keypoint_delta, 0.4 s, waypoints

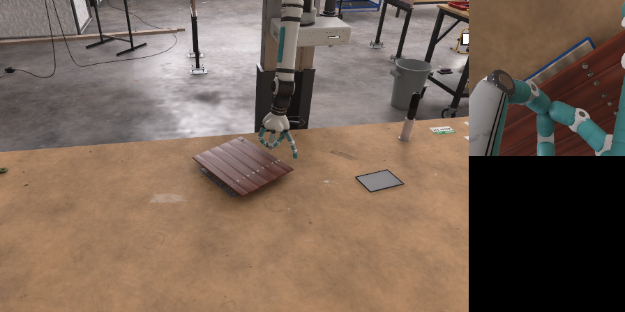R 146 796 1235, -13 99 -10, -77 -16 -61, 3, tips 0 -8 131, 99 -32 139, 7 7 132, -7 8 132, -99 -33 139. Base. Camera 864, 0 56 83, 100 0 0

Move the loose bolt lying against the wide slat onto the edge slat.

R515511506478496481486493487t500501500i500500500m497500498r503499498l500500500 B500500500
